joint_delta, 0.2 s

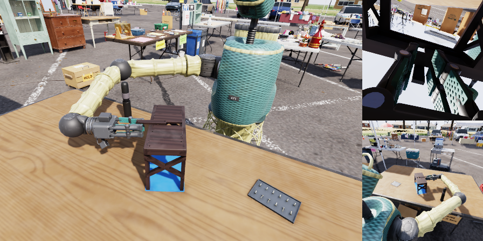R joints 91 49 82 74 2 -92 -97, 783 -217 166, -45 89 0, -89 -45 0, 26. Torso joints 430. Base. Camera 1244 162 564, -77 -36 -53, -45 89 5

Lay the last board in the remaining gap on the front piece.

R500500500500500500500474
